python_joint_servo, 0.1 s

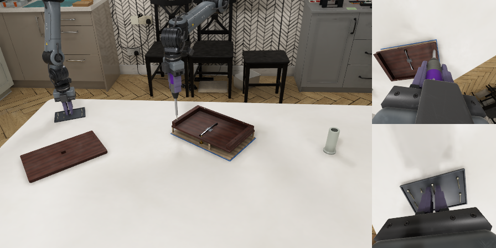R joints -32 36 -22 51 -16 -6 41, -30 -494 15, 0 -1 -100, 1 100 -1, 12. L joints -7 5 -48 94 18 -85 -43, 275 5 221, 0 0 -100, -95 -30 0, 35. Torso joints 746. Base. Camera 1465 -169 812, -83 15 -54, 20 98 -5
right.servo_j([-0.557, 0.637, -0.383, 0.889, -0.278, -0.109, 0.720])
right.gripper.move(0.012)
left.servo_j([-0.118, 0.087, -0.832, 1.640, 0.317, -1.491, -0.747])
left.gripper.move(0.035)
torso.move(0.746)
base.move(0.000, 0.000, 0.000)

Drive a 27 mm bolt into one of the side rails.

left.servo_j([-0.117, 0.084, -0.829, 1.634, 0.316, -1.488, -0.748])
left.gripper.move(0.025)
